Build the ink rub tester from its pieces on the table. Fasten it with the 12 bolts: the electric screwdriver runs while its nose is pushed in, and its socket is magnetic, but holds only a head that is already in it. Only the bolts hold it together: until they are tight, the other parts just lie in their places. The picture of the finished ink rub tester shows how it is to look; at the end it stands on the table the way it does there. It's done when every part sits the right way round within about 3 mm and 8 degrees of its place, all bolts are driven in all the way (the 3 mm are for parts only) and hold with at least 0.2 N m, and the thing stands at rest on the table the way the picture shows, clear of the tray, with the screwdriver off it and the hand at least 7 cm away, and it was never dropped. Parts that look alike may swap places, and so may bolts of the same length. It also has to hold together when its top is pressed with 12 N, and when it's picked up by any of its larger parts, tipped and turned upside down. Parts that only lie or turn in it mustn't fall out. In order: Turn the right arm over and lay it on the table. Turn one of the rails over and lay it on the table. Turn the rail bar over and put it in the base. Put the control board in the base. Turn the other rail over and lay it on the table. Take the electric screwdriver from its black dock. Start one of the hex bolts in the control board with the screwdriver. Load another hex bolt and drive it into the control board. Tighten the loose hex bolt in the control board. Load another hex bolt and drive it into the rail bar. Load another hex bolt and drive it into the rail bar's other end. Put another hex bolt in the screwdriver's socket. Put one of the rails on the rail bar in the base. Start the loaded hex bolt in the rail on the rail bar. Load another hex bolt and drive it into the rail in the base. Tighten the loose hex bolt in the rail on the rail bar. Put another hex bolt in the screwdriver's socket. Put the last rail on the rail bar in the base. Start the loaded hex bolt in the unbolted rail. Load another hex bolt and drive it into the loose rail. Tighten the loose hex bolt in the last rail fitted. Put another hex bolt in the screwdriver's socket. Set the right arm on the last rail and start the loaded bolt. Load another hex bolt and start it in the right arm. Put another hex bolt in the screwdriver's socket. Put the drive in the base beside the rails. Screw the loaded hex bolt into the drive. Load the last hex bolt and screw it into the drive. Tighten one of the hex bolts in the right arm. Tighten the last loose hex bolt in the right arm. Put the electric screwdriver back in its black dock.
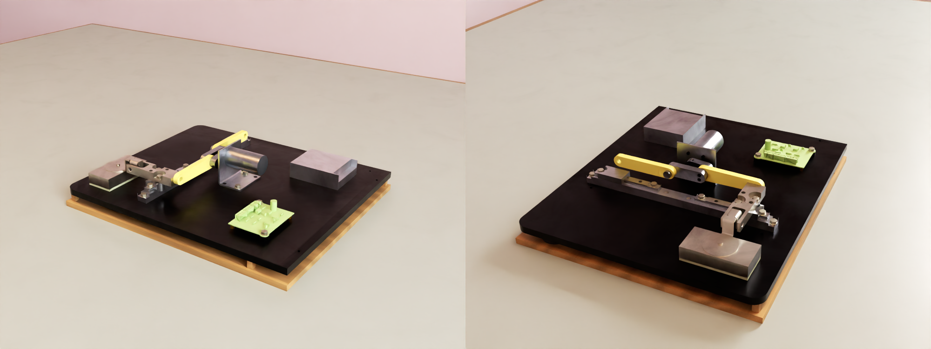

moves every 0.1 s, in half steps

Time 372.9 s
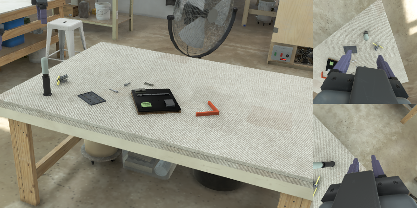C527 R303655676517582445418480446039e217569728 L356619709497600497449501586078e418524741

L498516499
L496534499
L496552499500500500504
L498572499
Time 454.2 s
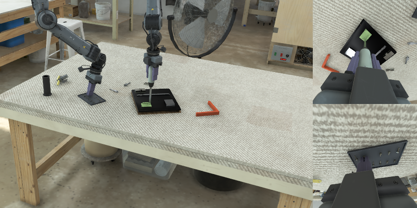C527 R414726708478596480564498423002e367614693 L501681686498600496429501571035e498563741

hold
hold
L499500501
L499496501e501490496
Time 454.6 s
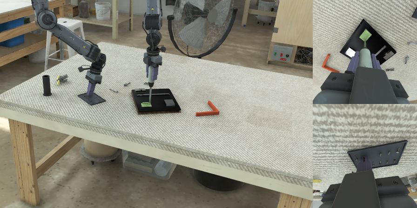C527 R414726708478596480564498423002e367614693 L501681686498600496429502571035e498563741

L499488501
L500478500
L500462500
L499452499
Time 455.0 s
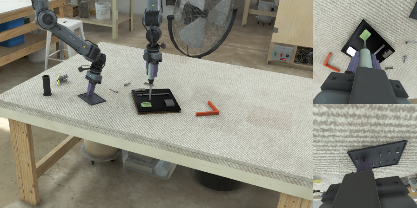C527 R414726708478596480564498423002e367614693 L501677687499600496429502571035e500559742

L500456500
L500468500
L499484499
hold
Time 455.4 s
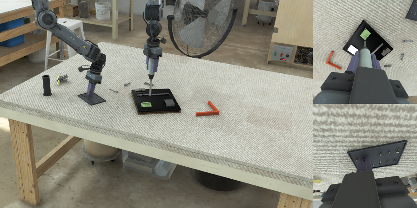C527 R414726708478596480564498423002e367614693 L500670686499600496429502571035e503554743

hold
hold
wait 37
R496496502
R497484503
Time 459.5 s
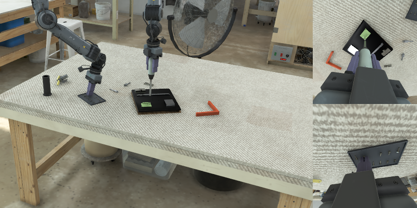C527 R414726708478596480564499423002e366614693 L500670686498600496429502571035e503554743

R504466498501502496500
R514456488504504490500
R527462476507510477500
R542472468511518464500 L500496500
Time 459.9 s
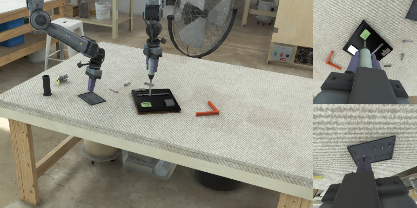C527 R417718706486598484560495420002e359614687 L500670686498600496429502571035e503554743

R555478460516522455500 L501488499
R562480459517522451500 L503476497
R564482458517522448500 L500460497
R564484458517522448500 L491450498
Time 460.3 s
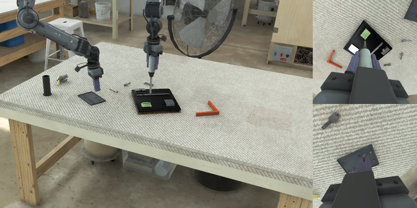C527 R430714697519598495542487410002e349610675 L500665686499600496429502571035e505551744

R564480456517524448500 L473450491
R565476451517524448500 L448458489e498472487
R563476451517524448500 L423464484
R561476453517524448500e485502502 L408468482
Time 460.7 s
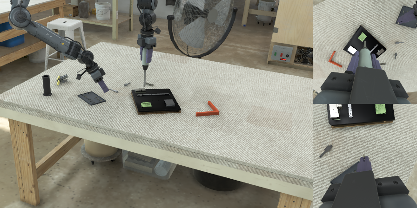C527 R445709688554584501521488403002e341609672 L490656684499600496429502571035e505545743

R559476456516524450500 L404470478
R557476455514522448500 L405472477
R552478461514520451500 L415474477
R544482467512518460500 L428480481e467492465
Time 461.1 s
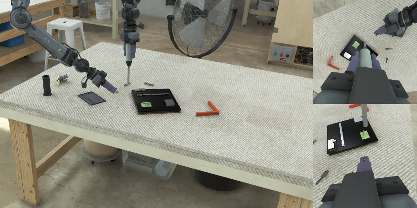C527 R458704679581559498501496400002e342611677 L469650679499600496429502571035e499544736

R533486476510514471500e521512527 L448484486
R520492483506510481500 L467488489
R508496491 L483494495
hold
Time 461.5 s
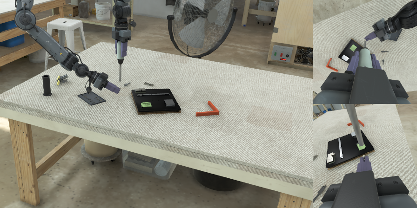C527 R464701675589546494493501400002e345613681 L461648677498600496429502571035e495543732

hold
hold
L500498500
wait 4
L500498500501500499500
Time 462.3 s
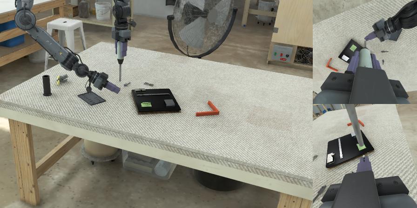C527 R464701675589546494493501400002e345613681 L461648677498600496429502571035e495543732

hold
hold
hold
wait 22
R500498500
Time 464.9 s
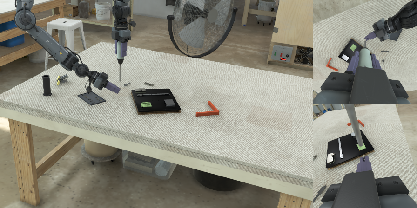C527 R464701675589546494493501400002e345613681 L461648677499600497429502571035e494543731

R500490500
R500480497500498500500
R498468496500496500500
R500458494500494500500
